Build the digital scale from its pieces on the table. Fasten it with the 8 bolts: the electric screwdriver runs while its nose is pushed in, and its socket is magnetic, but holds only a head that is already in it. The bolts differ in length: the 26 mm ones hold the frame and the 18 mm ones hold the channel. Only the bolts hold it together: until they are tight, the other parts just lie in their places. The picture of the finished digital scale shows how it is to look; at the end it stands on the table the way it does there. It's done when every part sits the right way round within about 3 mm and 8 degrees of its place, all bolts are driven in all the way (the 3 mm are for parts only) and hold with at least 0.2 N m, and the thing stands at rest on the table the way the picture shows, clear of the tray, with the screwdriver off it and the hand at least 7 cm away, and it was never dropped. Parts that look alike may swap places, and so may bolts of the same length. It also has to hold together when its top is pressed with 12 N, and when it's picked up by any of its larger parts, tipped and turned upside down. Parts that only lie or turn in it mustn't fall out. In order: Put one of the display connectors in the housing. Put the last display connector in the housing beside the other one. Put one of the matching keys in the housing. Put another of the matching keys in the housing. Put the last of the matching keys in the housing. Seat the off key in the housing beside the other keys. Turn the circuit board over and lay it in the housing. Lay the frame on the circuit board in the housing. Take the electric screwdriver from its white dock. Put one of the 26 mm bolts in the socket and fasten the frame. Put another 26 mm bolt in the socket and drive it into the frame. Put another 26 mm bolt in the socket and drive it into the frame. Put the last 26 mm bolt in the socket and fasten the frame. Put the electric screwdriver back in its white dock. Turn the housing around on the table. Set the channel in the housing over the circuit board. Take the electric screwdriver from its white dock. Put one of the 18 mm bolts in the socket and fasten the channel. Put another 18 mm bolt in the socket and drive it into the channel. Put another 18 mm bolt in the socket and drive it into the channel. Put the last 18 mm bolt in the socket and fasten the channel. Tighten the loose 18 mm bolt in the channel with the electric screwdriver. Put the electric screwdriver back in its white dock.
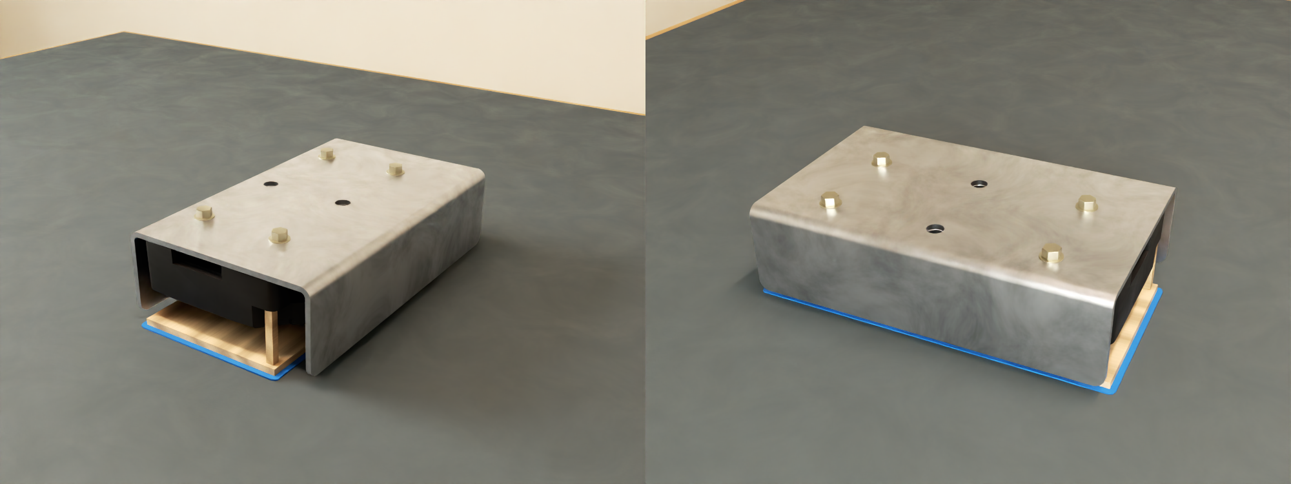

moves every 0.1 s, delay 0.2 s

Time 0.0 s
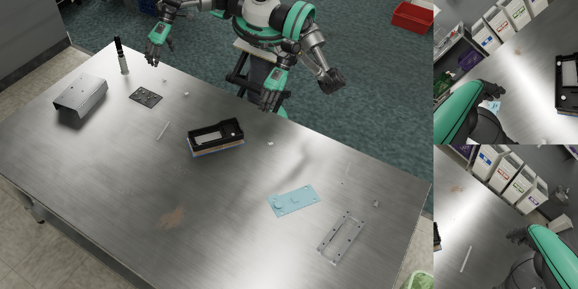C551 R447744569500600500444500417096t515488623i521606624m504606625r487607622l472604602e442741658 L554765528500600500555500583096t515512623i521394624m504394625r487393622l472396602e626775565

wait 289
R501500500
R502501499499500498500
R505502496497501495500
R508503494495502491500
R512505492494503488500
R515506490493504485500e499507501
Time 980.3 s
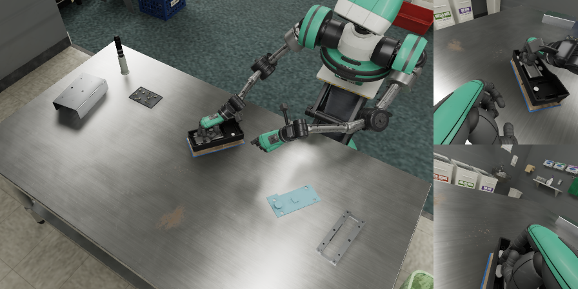C551 R489822519476590464407469482000t521544580i518548625m507544574r490540566l478539559e559799618 L550806510488579560591485538016t517475607i517431608m506457574r491460566l478461560e658779512

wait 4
R501500501
hold
hold
R501500500i499500500
hold
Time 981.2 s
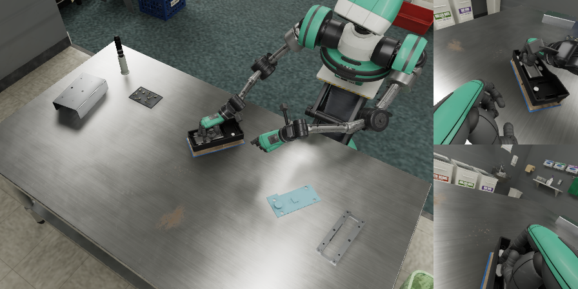C551 R489822519476590464407469482000t521544580i518548625m507544574r490540566l478539559e559799618 L550806510488579560591485538016t517475607i517431608m506457574r491460566l478461560e658779512

hold
Ri500499500
hold
Ri500498499
R501499500
Ri500497499
R501500500i499500500
Ri500499500
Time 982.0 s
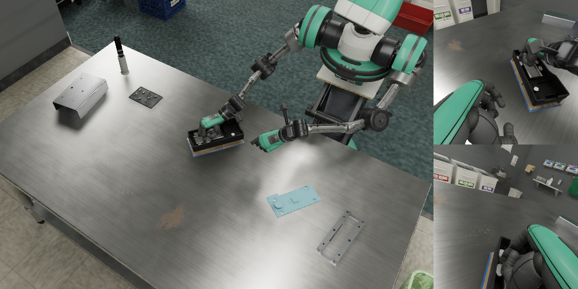C551 R489822519476590464407469482000t521544580i517549625m507544574r490540566l478539559e559800618 L549806510488579560591485538016t517475607i517431608m506457574r491460566l478461560e658779512

Ri500497499
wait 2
R500499500
R499499499i500496499
R498499499
hold
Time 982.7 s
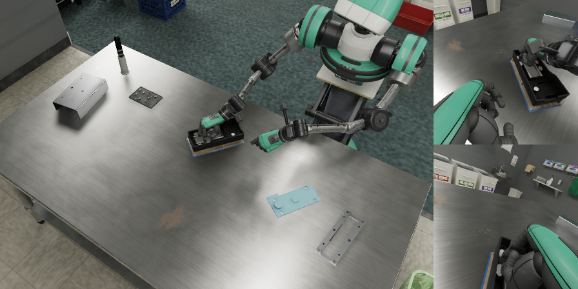C551 R489822519476590464407469482000t521544580i517548624m507544574r490540566l478539559e559799618 L550806510488579560591485538016t517475607i517431608m506457574r491460566l478461560e658779512

hold
hold
hold
hold
hold
Ri500501500
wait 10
Ri499502501
hold
Ri499503501
Ri499504501
Ri499502501
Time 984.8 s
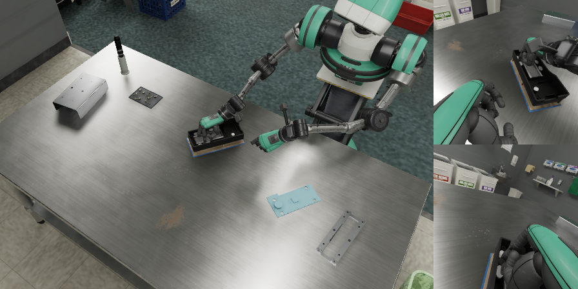C551 R489822519477590464407469482000t521544580i517548624m507544574r490540566l478539560e559799618 L550806510488579560591485538016t517475607i517431608m506457574r491460566l478461560e658779512

Ri500501500
hold
Ri500499500
Ri500498500
Ri500499500
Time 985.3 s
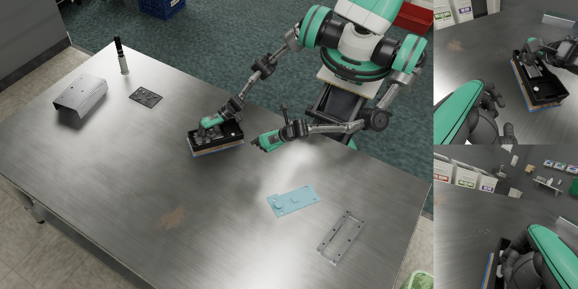C551 R489822519477590464407469482000t521544580i517549625m507544574r490540566l478539559e559799618 L550806510488579560591485538016t517475607i517431608m506457574r491460566l478461560e658779512

hold
hold
hold
hold
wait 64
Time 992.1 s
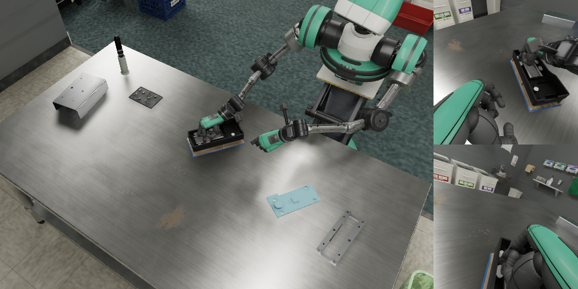C551 R489822519476590464407469482000t521544580i517547624m507544574r490540566l478539559e559799618 L550806510488579560591485538016t517475607i517431608m506457574r491460566l478461560e658779512

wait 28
R500497501
R500493501
R503492501
R509495503
R514498505
